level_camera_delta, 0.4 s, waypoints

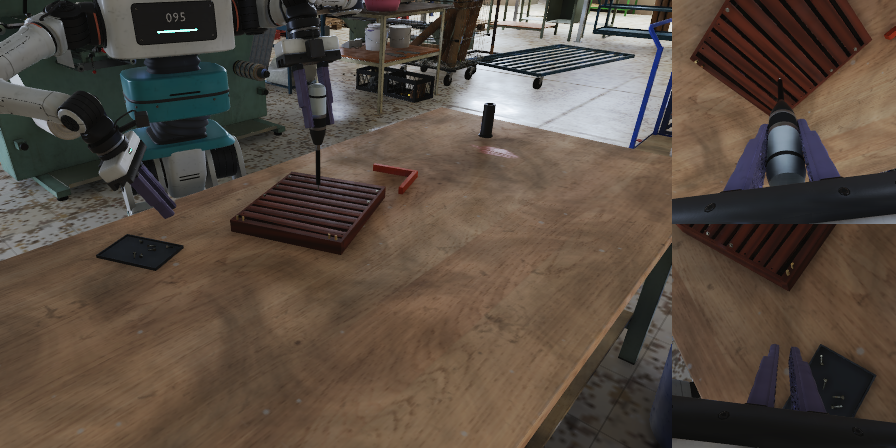R -364 486 978, 41 88 23, 8 22 -97, 15. L -36 313 1048, 16 94 -29, 87 0 49, 37. Base. Camera 559, 0 47 88, 100 0 0

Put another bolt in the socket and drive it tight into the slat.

R471508462486519537500 L572515484500500498463 B500500500
